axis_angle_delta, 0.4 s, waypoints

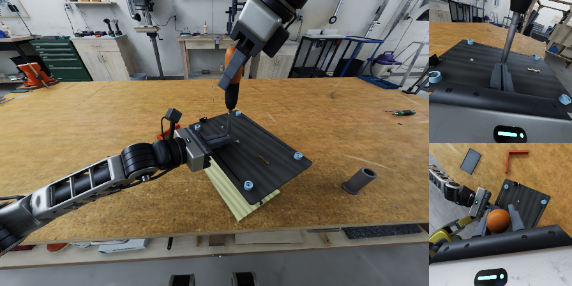R 430 -42 349, 21 44 -87, 90 -44 -1, 34. L 420 -40 195, 49 -86 -16, -87 -49 0, 2. Base. Head -2 42. Camera 124 -3 449, 74 -3 -67, -3 -100 0

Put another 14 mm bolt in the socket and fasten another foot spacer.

right position: -0.2 0.0 -0.9; rotation: 0.32 -0.95 -0.06 0.5; gripper: 2.5
left position: -0.1 0.0 0.1; rotation: -0.89 -0.41 -0.20 1.7; gripper: 0.1
head: -0.1 0.0
